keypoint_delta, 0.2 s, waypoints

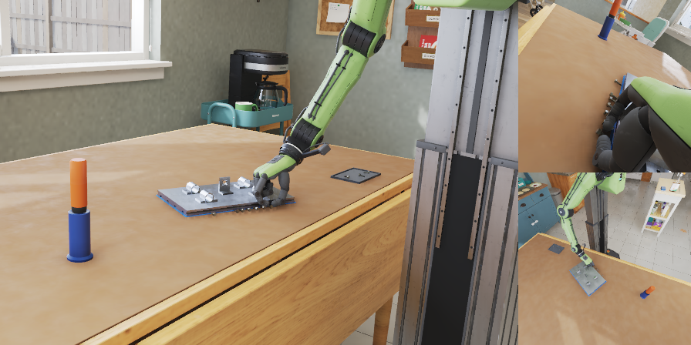R 49 466 1455, -5 97 -23, -84 -17 -51, 2, tips 17 34 107, 18 57 108, 6 45 63, -10 43 56. Base. Camera 466, 1 25 97, 100 -5 0

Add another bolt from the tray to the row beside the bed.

R497491502505500499497498494t498499501i500501500m500500500r500500500 B500500500
